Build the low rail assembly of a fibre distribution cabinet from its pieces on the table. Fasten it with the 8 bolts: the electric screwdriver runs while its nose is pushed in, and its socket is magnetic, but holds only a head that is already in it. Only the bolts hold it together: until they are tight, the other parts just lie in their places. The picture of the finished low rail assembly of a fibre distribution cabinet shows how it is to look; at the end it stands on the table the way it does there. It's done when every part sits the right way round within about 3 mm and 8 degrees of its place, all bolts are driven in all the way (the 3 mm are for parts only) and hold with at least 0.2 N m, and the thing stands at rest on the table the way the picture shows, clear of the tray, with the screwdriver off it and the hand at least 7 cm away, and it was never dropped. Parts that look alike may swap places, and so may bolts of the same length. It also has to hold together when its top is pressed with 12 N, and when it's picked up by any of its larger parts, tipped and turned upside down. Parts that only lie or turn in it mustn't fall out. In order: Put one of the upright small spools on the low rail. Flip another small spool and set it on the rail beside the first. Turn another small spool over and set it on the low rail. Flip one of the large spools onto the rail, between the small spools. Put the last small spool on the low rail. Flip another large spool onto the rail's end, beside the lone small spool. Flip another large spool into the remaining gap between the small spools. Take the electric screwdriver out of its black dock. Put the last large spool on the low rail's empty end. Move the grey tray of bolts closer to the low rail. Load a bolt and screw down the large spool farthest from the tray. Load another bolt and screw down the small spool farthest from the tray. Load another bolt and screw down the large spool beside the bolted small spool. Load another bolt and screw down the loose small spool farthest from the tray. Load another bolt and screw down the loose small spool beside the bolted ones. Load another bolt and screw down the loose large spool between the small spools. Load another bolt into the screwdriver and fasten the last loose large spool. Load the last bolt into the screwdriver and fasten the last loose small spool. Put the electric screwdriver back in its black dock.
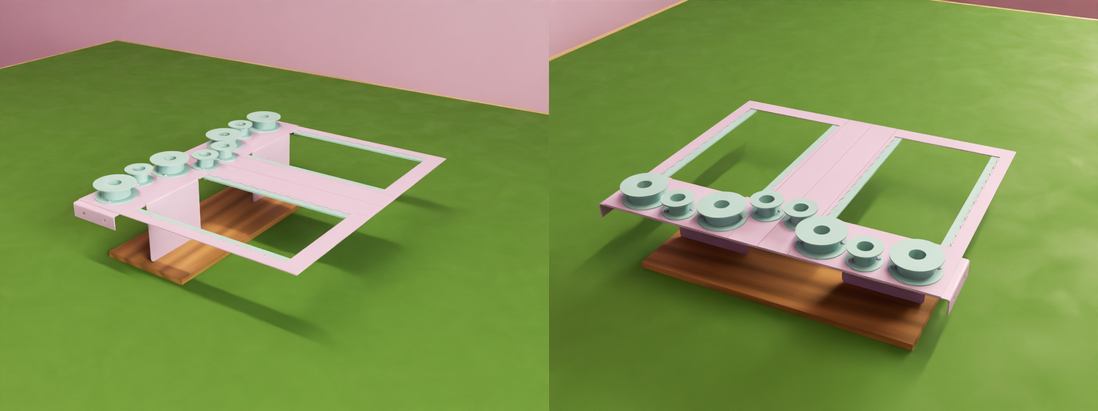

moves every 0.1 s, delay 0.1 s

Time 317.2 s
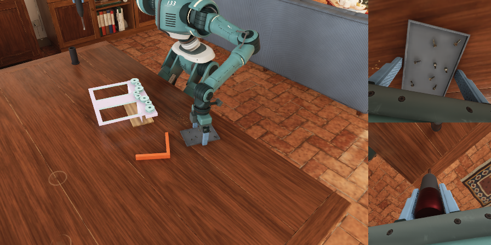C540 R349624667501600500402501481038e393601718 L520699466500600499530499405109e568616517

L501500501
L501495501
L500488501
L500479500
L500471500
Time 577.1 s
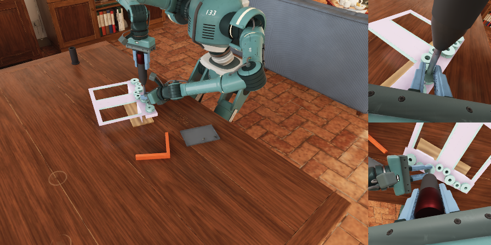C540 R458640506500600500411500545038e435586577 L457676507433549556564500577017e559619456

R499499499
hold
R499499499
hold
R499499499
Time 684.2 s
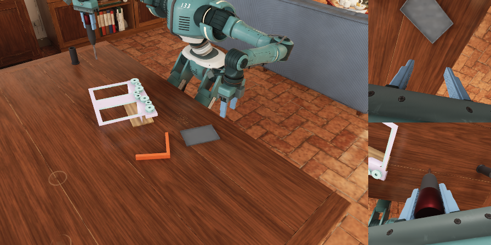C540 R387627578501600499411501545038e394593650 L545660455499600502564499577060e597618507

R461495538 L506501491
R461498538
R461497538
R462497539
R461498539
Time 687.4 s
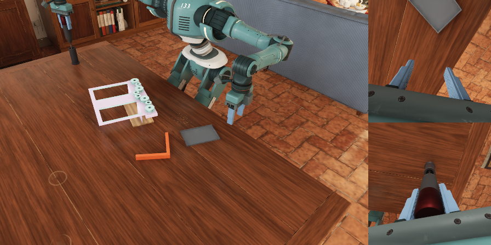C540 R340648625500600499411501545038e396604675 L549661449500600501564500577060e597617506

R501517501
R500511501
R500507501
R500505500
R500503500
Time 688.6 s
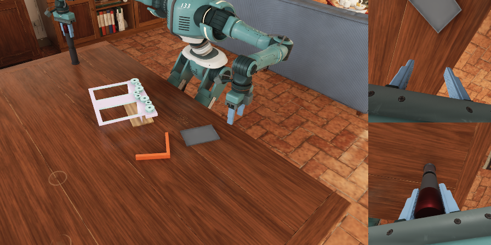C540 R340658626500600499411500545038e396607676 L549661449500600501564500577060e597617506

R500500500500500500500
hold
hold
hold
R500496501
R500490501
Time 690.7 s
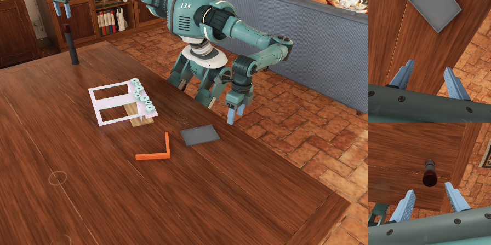C540 R340631626500600499411501545060e396598671 L549661449500600501564500577060e597617506

hold
hold
hold
hold
hold
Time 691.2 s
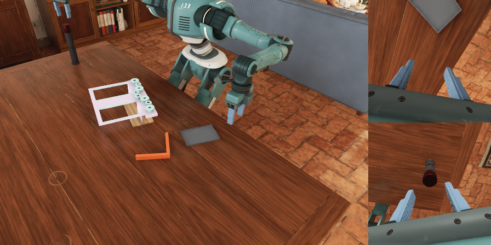C540 R340631626500600499411501545060e396598671 L549661449500600501564500577060e597617506

done
